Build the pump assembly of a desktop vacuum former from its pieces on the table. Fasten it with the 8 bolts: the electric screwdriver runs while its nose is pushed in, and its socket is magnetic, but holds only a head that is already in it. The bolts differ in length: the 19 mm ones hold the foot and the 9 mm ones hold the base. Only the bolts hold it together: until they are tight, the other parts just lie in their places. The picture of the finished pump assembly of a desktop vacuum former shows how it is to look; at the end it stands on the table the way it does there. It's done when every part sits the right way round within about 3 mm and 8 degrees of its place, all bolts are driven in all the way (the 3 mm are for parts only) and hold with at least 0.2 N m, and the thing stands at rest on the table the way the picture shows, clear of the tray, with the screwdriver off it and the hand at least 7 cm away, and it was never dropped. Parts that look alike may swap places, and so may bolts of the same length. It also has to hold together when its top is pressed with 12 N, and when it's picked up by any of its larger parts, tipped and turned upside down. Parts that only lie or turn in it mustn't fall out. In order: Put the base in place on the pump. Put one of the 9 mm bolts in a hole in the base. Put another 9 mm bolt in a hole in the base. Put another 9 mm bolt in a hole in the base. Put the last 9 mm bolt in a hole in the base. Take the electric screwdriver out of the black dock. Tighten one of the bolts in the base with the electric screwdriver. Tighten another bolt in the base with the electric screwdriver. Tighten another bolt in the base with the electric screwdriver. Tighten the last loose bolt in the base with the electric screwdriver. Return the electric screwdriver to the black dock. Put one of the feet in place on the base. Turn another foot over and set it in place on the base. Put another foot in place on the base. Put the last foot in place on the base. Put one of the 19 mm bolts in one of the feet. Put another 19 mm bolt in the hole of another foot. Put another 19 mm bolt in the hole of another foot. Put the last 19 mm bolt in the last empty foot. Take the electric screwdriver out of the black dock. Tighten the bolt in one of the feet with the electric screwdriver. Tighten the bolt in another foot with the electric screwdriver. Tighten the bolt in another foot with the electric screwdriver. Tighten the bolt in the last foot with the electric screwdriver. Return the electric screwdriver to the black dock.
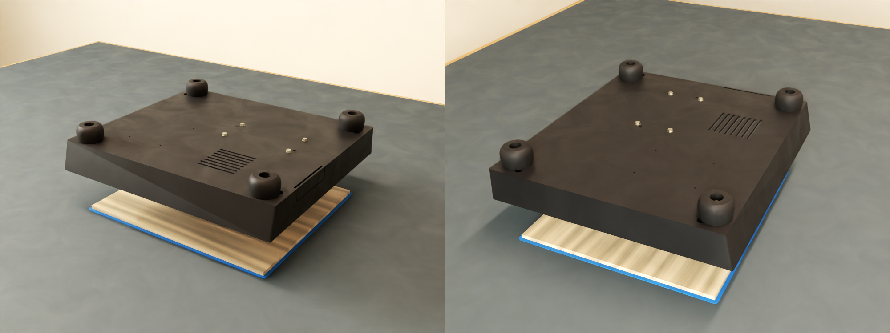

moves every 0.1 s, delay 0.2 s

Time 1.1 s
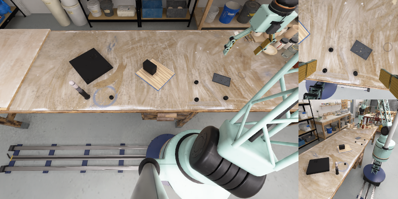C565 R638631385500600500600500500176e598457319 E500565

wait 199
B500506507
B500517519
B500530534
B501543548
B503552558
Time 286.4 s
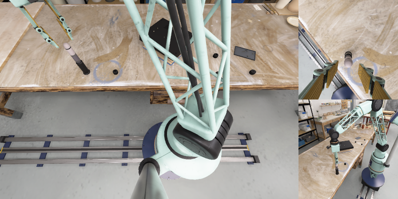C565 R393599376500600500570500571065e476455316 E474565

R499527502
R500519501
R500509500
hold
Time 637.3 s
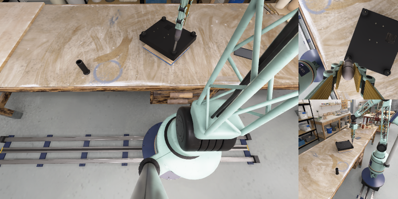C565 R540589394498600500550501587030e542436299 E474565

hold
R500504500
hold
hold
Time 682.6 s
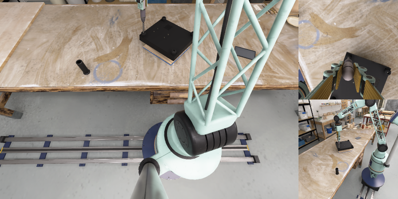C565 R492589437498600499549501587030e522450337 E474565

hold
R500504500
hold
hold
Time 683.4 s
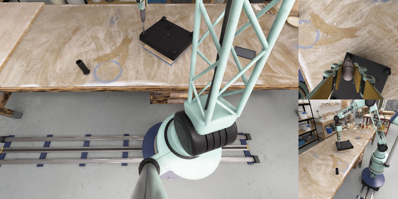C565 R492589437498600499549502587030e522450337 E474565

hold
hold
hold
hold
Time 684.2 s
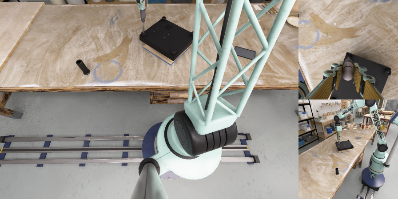C565 R492590437498600499549502587030e522450337 E474565

hold
hold
hold
hold
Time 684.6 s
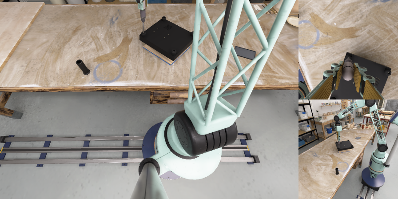C565 R492590437498600499549502587030e522450337 E474565

hold
hold
hold
hold
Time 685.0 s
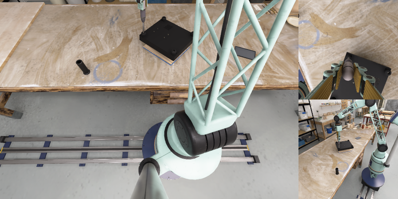C565 R492590437498600499549502587030e522450337 E474565

hold
hold
hold
hold
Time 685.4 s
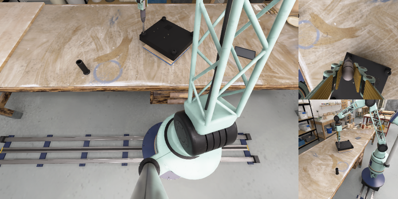C565 R492590437498600499549502587030e522450337 E474565

hold
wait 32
R500499500
R500492499
R495484496
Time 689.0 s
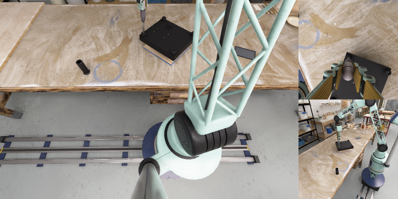C565 R492590437498600499549502587030e522450337 E474565

R486475490
R473475483
R462486478
R455497473
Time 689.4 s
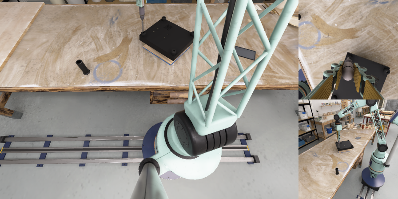C565 R490584435498600500550501587030e522448333 E474565

R453499470
R453498468499500501500
R452499469
R451500469
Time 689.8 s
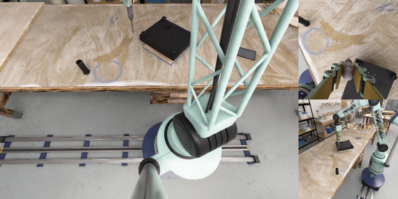C565 R472580425500600501550499587030e516446326 E474565

R450499470
R451498471
R452499472
R452500472498500501500
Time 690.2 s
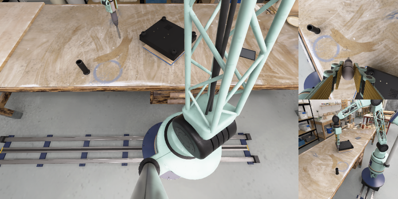C565 R452580412500600501550499587030e508445321 E474565

R452499472
R452498472499500501500
R451498471
R451500471
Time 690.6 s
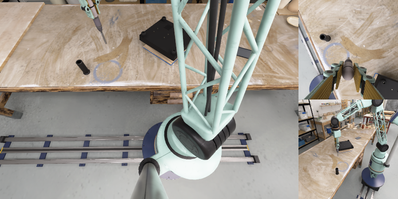C565 R432580400501600500550500587030e500447318 E474565

R451501472
R452502473
R454504474
R461509477
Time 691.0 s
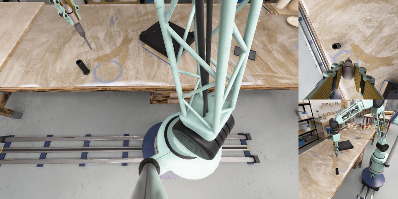C565 R411580388501600500550499587030e490449315 E474565

R471515483
R482520489
R490525494
R496527497
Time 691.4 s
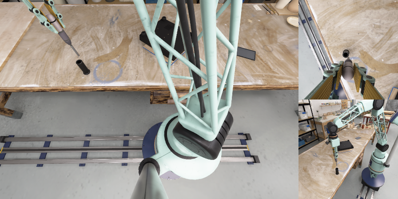C565 R395584379501600500550499587030e480452314 E474565

R500528500
R501529502
R501529502
R501528501
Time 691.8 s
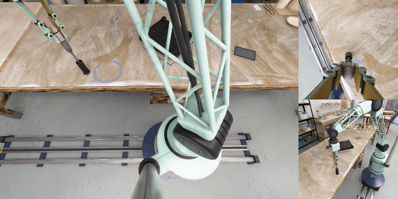C565 R392595377500600499550501587030e476455316 E474565

R501527500
R500525499
R500520499
R500512499
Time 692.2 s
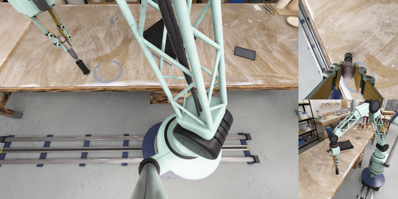C565 R392608377500600499550501587030e472458319 E474565

hold
hold
hold
hold
